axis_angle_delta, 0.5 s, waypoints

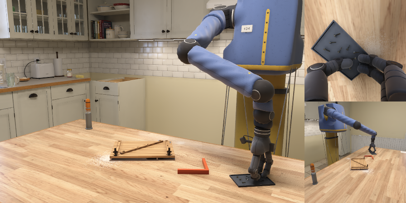R 729 171 10, 0 0 -100, -98 18 0, 12, tips 0 -18 159, 15 16 160, -15 17 160. Base. Camera 1840 362 523, -83 -52 -19, -53 85 0

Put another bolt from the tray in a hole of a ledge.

position: 0.0 -0.1 -0.2; rotation: -0.05 -0.09 -1.00 0.5; gripper: 1.2; thumb: 0.0 0.0 0.1; index: 0.0 0.0 0.0; middle: 0.0 0.0 0.0
base: 0.0 0.0 0.0
